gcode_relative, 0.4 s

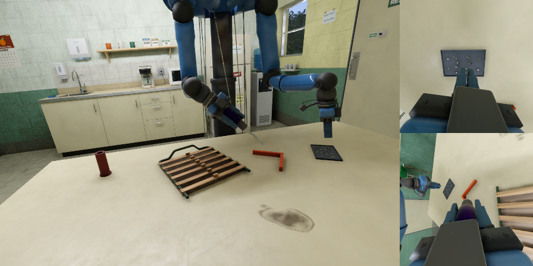R 500 -8 195, 18 75 -63, 49 -63 -61, 40. L 455 383 94, 3 16 -99, 86 -51 -6, 8. Base. Camera 1224 -130 412, -94 -4 -33, -2 100 -8

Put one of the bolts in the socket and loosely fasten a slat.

T1 G91 G1 X-5.9 Y5.4 Z-0.1 A0.7 B0.1 C0.7 S30.0
T2 G91 G1 X-2.6 Y26.1 Z-9.4 A-7.6 B1.0 C8.6 S8.9
